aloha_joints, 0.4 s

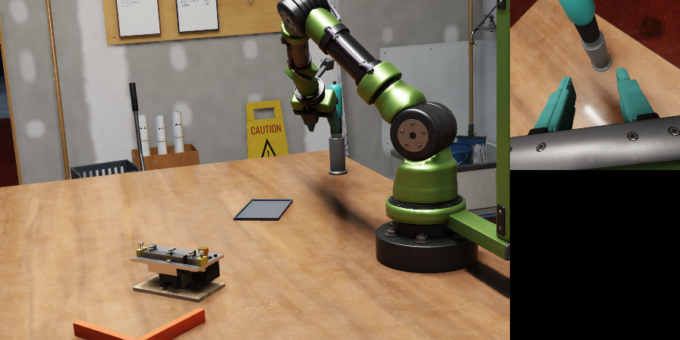R joints 49 45 -48 92 -7 22 -131, -23 -593 139, -40 -60 -69, -78 62 -9, 50. Camera 561 1185 455, -22 -95 -22, -97 24 -7
[0.855, 0.784, -0.840, 1.605, -0.118, 0.376, -2.287, 0.53]

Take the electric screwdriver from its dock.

[0.861, 0.861, -0.872, 1.545, -0.157, 0.376, -2.288, 0.53]
